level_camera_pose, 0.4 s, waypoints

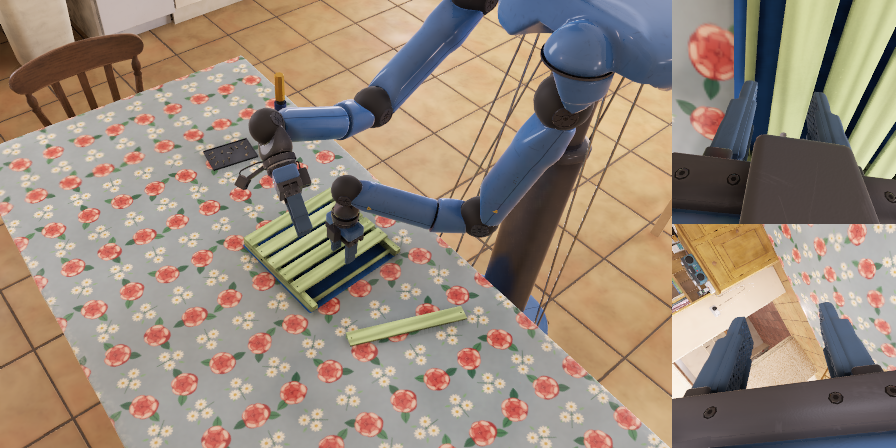R -41 1006 912, 36 55 -76, -7 82 56, 58. L 52 1338 1128, -1 100 0, -63 0 78, 46. Base. Camera 1414, 2 74 68, 100 -2 0
R490752478536555424493582556058 L513834532499600500437500578046 B500500500

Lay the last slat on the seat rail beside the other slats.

R490752478535555424493583556058 L531834498500600500462500592058
